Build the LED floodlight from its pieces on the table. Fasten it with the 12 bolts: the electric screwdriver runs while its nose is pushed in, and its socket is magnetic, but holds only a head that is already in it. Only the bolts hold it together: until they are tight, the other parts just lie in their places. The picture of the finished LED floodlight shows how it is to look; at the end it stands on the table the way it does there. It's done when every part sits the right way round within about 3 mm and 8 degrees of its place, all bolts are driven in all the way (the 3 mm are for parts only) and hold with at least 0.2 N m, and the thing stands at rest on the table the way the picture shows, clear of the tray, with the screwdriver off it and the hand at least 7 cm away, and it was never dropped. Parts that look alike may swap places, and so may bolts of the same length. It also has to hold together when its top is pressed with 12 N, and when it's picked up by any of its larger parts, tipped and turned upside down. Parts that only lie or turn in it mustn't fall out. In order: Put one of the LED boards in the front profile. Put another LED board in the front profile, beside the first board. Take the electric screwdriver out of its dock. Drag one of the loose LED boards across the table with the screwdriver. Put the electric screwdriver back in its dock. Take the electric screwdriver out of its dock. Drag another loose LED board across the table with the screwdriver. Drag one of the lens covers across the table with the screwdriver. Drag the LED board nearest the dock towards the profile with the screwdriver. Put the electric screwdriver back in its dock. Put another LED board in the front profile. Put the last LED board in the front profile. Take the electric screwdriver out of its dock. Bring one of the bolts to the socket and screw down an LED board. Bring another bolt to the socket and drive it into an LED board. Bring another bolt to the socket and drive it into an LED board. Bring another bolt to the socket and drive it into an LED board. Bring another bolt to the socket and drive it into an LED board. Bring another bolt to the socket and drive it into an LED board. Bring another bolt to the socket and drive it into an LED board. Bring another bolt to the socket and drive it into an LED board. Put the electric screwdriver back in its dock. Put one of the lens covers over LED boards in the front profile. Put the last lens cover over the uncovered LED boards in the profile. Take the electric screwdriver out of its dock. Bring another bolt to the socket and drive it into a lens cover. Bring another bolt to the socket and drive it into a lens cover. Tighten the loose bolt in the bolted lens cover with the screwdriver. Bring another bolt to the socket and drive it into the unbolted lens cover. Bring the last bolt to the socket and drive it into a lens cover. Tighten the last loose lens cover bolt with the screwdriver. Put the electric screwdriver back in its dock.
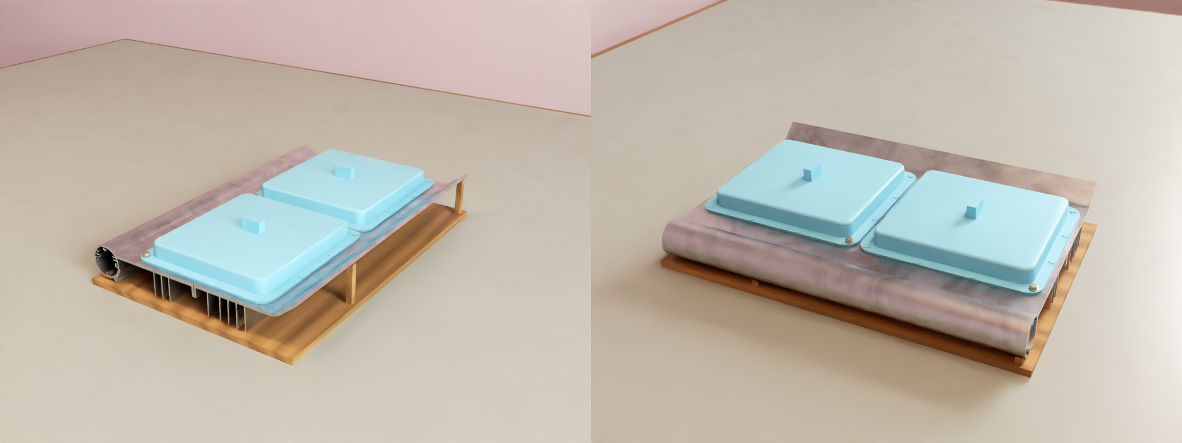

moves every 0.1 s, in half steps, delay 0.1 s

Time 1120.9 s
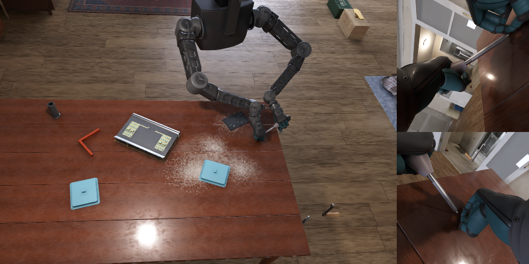C553 R621856504500600500545500410000t516541606i520549607m506545563r490543556e523778535 L662846516554574460498548588000t536437603i519465571m505466571r491469565e685778620

L506494503
hold
hold
hold
hold
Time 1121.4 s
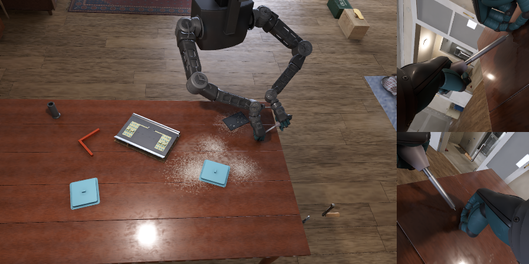C553 R621856504500600500545500410000t516541606i520549607m506545563r490543556e523778535 L664845517554574460498548587000t536437603i519465571m505466571r491469565e687777622

hold
Lr498488486
hold
Lm500487488
hold
hold
Lr499488486
hold
hold
Li502491486
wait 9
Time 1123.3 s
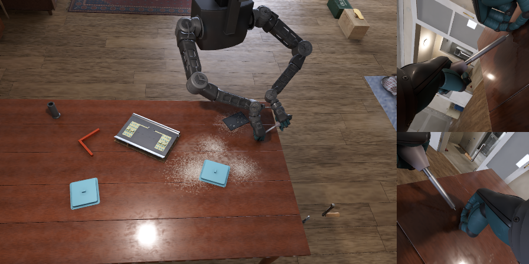C553 R621856504500600500545500410000t516541606i520549607m506545563r490543556e523778535 L664845517554574460498548587000t536437603i520465571m505466571r491470565e687777622

hold
hold
hold
Lr499487487
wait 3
R497496499 L503496501m500487488
R495478498 L509490504
R493454504502504499500t504516489i503486489m500500499r500500499 L515476506502502499500
R488432525506512499500t504518488i504485488e481470485 L521454505502502495500e519468515
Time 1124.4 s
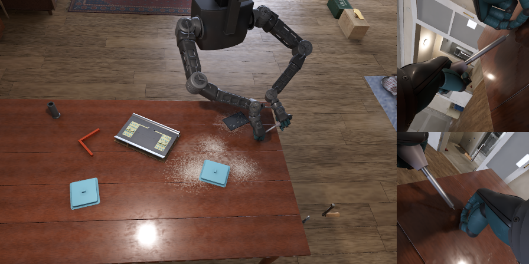C553 R620854504500600500544500410000t516541606i520550607m506545563r490543556e522777535 L664844517554574460498548588000t536437603i520465571m506466571r491470565e687777623

R482426551508522498500t504517489i503486489m500500501r500500501 L522434504502504492500
R472434570508532498500t503511493i502493493m500499504r500499504 L523416505503506489500
R458452582507538501500t502499499i500504499m500499509r500499506e483494493 L523410501504510482500
R441474584505542502500t501494501i499510501m500499506r500498508 L519412481505516468500r499488486e515452503
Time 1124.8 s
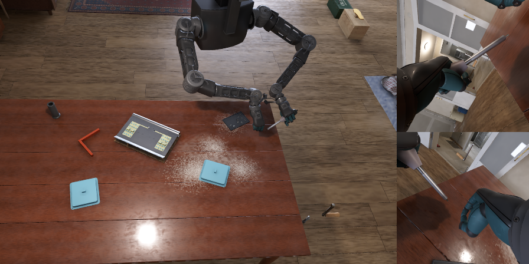C553 R615838516503600505527504404000t516541606i519550607m506544565r490542558e516773532 L670829518558570459505547588000t536437603i520465571m506466571r491470565e693767628

R427486576500542504500t501493501r500498507 L513420461508522452500i501491486
R418482567497540506500i499506501m500500502 L502426449511526444500
R421476556495536507500m500500502 L495436448512528441500
R436478541494526506500m500500502e484502500 L487440446512528441500e492462464
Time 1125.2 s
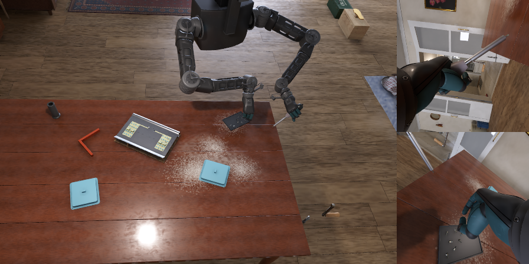C553 R602834530503600504501504400002t518535606i519560608m506543570r490540566e512775532 L673813511571553453531536588000t536437603i519465571m506466571r491470565e693760625

R456484524496518505500m500500502 L480448447512528441500
R480492509497508504500m500500502 L475454450510528442500
Rm500500502 L475466459508526448500e486468466
L478476468508520459500
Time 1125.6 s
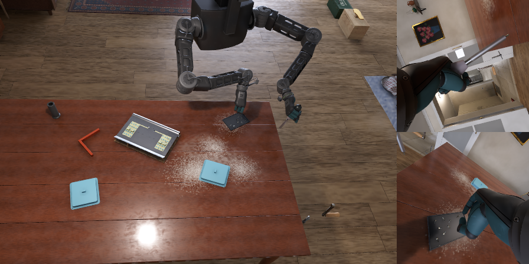C553 R592830536500600500487500401003t518534606i518561608m506543573r490540566e509776532 L668800498577520439561505579000t536437603i519465571m506466571r491470565e690751616

R500500500 L484484479506512474500
L492492489503506489500
L498498496
hold
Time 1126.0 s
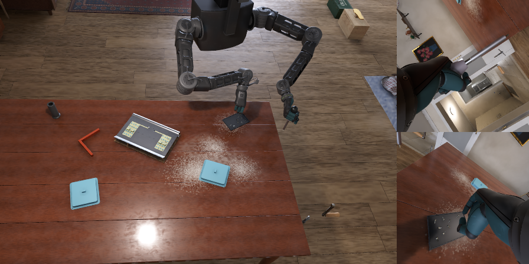C553 R592830536500600500487500401003t518534606i518561608m506543574r490540566e509776531 L665797494574508433567491573000t536437603i519465571m506466571r491470565e689749613

hold
hold
hold
B500500499
B500500495
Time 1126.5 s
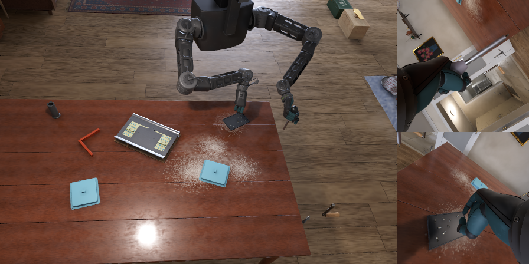C553 R592831536500600500487500401003t518534606i518561608m506543574r490540566e509776531 L665797494574509433567492573000t536437603i519465571m506466571r491470565e689749613

B500500487
B500500477
B500500467
B500500459
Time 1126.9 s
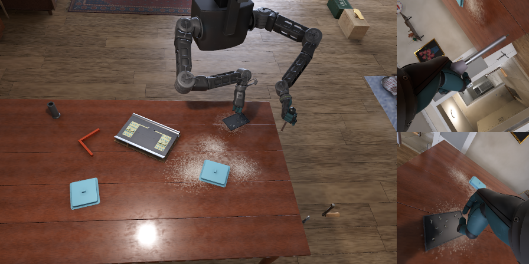C553 R588831535500600500483500401003t518534606i518561608m506543574r490540566e505776533 L660797491571509431570492571000t536437603i519465571m506466571r491470565e688749609

B500500452
B500500444
B500500437
B500500432
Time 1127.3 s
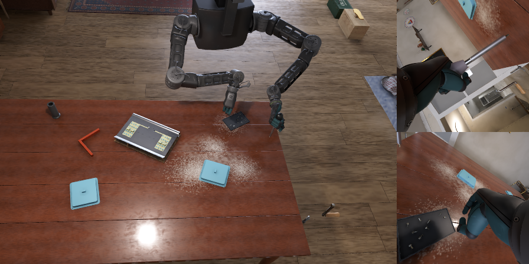C553 R570831532500600500467500406003t518534606i518561608m506543574r490540566e486776545 L634797476559509420581492558000t536437603i519465571m506466571r491470565e680749584

B500500427
Li502491486 B500500423
B500500420
B500500419
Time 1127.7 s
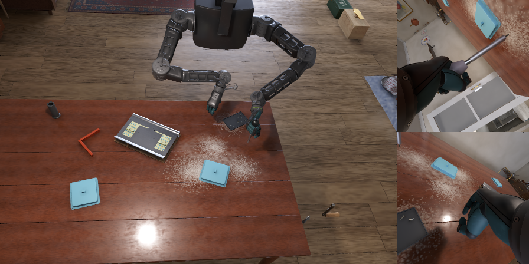C553 R546831531500600500447500415003t518534606i518561608m506543574r490540566e466776564 L595797463540509409592492539000t536437603i520465571m506466571r491470565e664749558

B500500418
B500500418
B500500419
B500500422
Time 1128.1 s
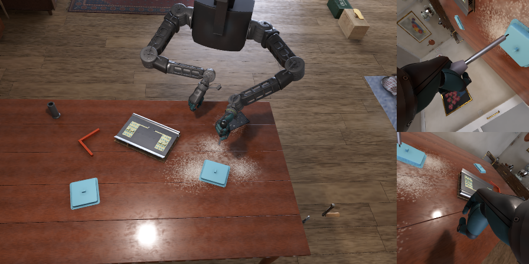C553 R520831537500600500428500431003t518534606i518561608m506543574r490540566e450776588 L551797459516509402598492516000t536437603i520465571m506466571r491470565e640749534

B500500425
Lr499487487 B500500430
B500500435
B500500441
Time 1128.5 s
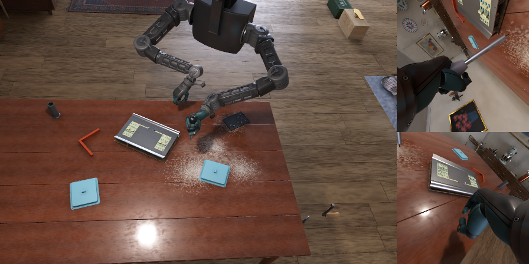C553 R498831548500600500415500448003t518534606i518561608m506543574r490540566e442776612 L511797465494509401599492494000t536437603i520465571m506466571r491470565e616749519

B500500448
B500500456
B500500465
B500500473
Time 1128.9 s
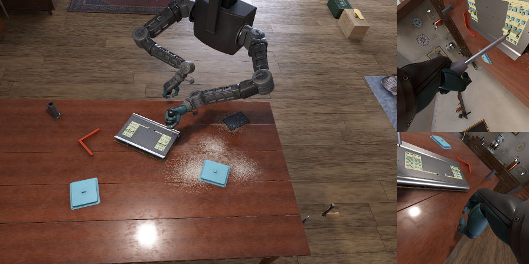C553 R485831558500600500408500461003t518534606i518561608m506543574r490540566e439776628 L486797474480509402597492479000t536437603i520465571m506466571r491470565e599749512

B500500482
B500500491
hold
hold
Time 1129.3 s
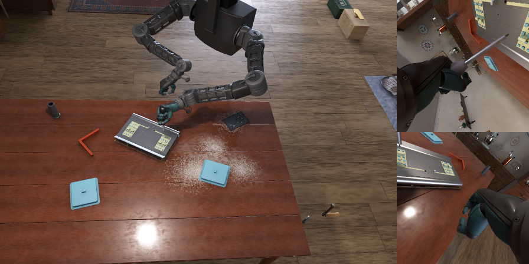C553 R481831562500600500406500466003t518534606i518561608m506543574r490540566e439776632 L478797477475509404596492474000t536437603i520465571m506466571r491470565e595749511

hold
L500498500502500499500r498488487
Li501491486
hold
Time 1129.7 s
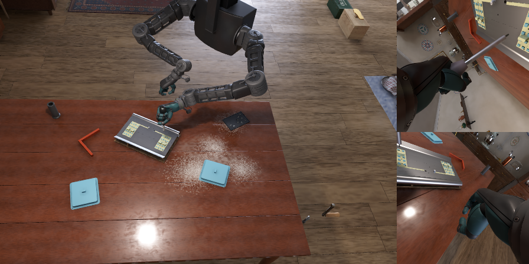C553 R481831561500600500406500466003t518534606i518561608m506543574r490540566e439776632 L478797477475509404596492474000t536437603i520465571m506466571r491470565e595749511

hold
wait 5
L500504500
L497516499
L496528500502502499500
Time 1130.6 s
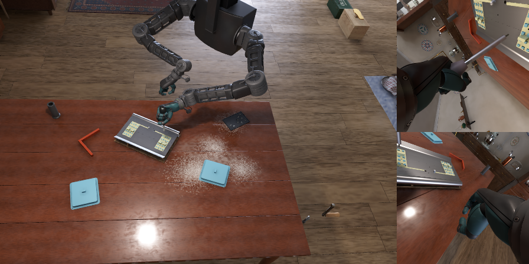C553 R481831561500600500406500466003t518534606i518561608m506543574r490540566e439776632 L478798477475509404596491474000t536437603i519465571m506466571r491470565e594750511

L497538499r499487487
L500542500
L500540500
L500530500
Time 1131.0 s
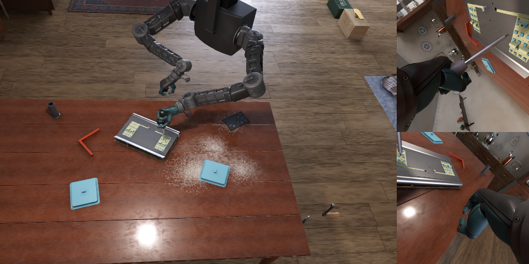C553 R481831561500600500406500466003t518534606i518561608m506543574r490540566e439776632 L478806477474509404596491474000t536437603i519465571m506466571r491470565e593755511

L500514500
hold
hold
hold
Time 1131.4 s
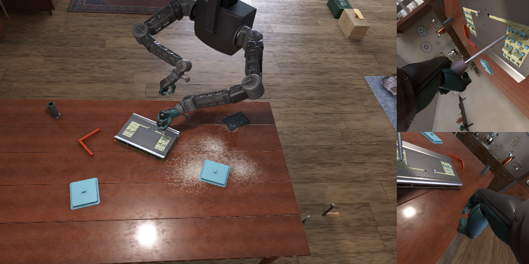C553 R481831561500600500406500466003t518534606i518561608m506543574r490540566e439776632 L478809477474509404596491474000t536437603i519465571m506466571r491470565e592756512

hold
hold
hold
hold
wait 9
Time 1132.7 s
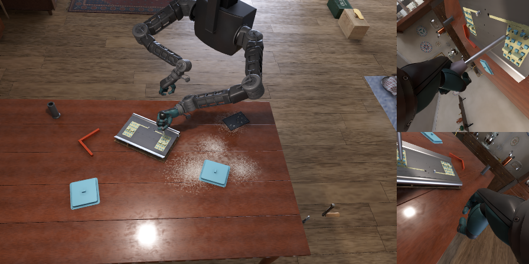C553 R481831561500600500406500466003t518534606i518561608m506543574r490540566e439776632 L478809477474509404596491474000t536437603i519465571m506466571r491470565e592756512

hold
hold
hold
hold
Li502491486
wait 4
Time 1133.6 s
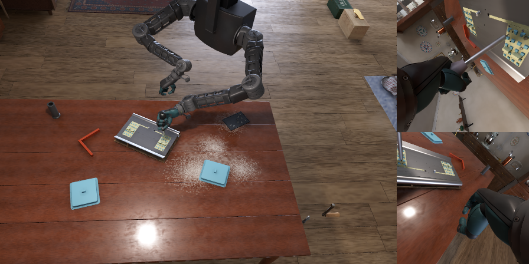C553 R481831561500600500406500466003t518534606i518561608m506543574r490540566e439776632 L478809477474509404596491474000t536437603i520465571m506466571r491470565e592756512

Lm499487488
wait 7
Lm500487488
hold
hold
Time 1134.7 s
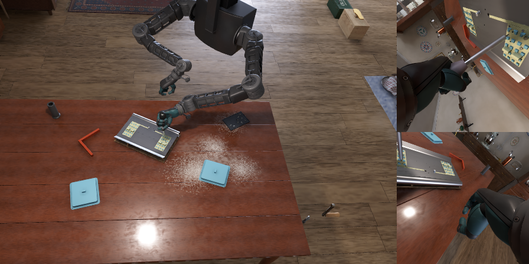C553 R481831561500600500406500466003t518534606i518561608m506543574r490540566e439776632 L478809477474509404596491474000t536437603i520465571m505466571r491470565e592756512

hold
L500502500e496496500
L500506500
L499510498
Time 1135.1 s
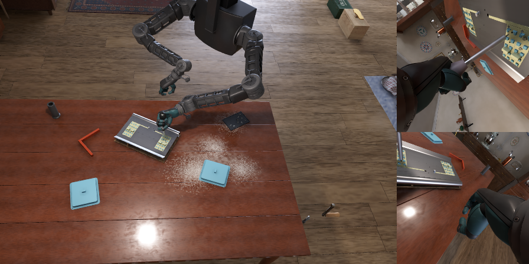C553 R481830561500600500406500466003t518534606i518561608m506543574r490540566e439776632 L478809477474509404596491474000t536437603i520465571m505466571r491470565e592756512

L499510498503498501500
hold
L499500498
L499502498
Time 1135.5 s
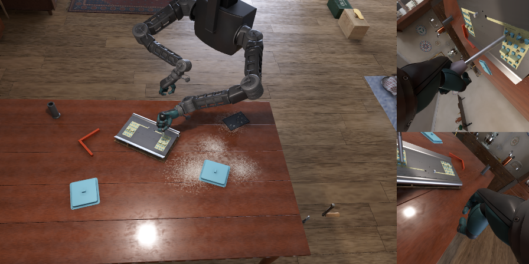C553 R481831561500600500406500466003t518534606i518561608m506543574r490540566e439776632 L478811477475510404596492474000t536437603i520465571m505466571r491470565e591757512

L500504500
hold
L500504500i501491485m500487488r499488487
hold
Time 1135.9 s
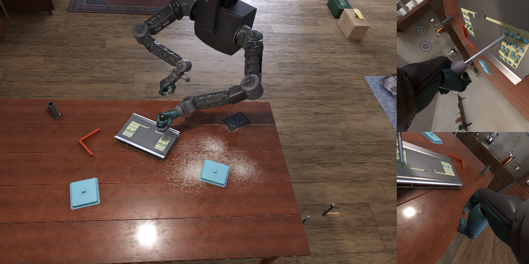C553 R481831561500600500406500466003t518534606i518561608m506543574r490540566e439776632 L478812476475510404596492474000t536437603i519465571m505466571r491470565e591757512

L500500500
L501498502
hold
hold
hold
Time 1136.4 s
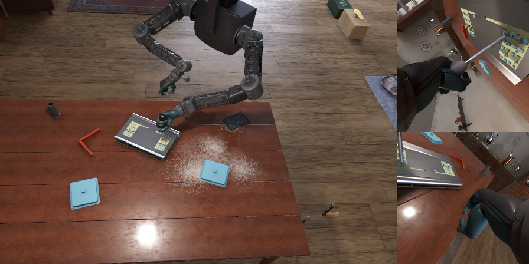C553 R481831561500600500406500466003t518534606i518561608m506543574r490540566e439776632 L478812477475510404596492474000t536437603i520465571m505466571r491470565e591757512

hold
hold
Li502491486
hold
hold
hold
hold
hold
hold
hold
hold
hold
hold
hold
hold
hold
Li501490486
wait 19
L498500501
Li502490486
L500502500
hold
L502502499
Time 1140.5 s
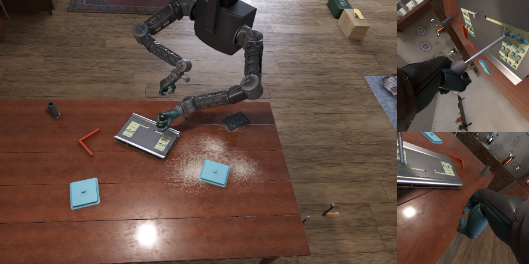C553 R481831561500600500406500466003t518534606i518561608m506543574r490540566e439776632 L478812477475510404596492474000t536437603i520465571m505466571r491470565e591757512

L504502498
hold
L504502498
hold
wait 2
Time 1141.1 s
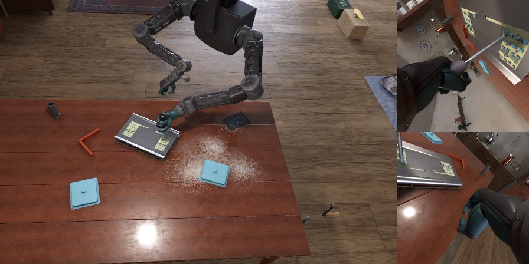C553 R481831561500600500406500466003t518534606i518561608m506543574r490540566e439776632 L478812476475511404596493475000t536437603i520465571m505466571r491470565e592757512

L500502500
L498502501
L496502502
hold
L497502504
hold
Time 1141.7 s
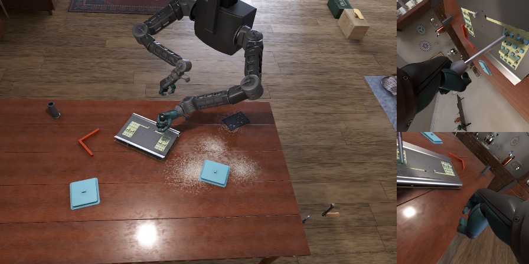C553 R481831561500600500406500466003t518534606i518561608m506543574r490540566e439776632 L478812476475511404596492474000t536437603i520465571m505466571r491470565e591757512

hold
hold
hold
hold
hold
hold
hold
hold
hold
hold
hold
hold
Lm501487488
hold
Lm500487488
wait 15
Lr499488486
hold
Lm499487488
hold
hold
hold
hold
hold
Li501491486
hold
Lm500487488
hold
hold
hold
L501502502
hold
L502502504
hold
L498504505r499487487
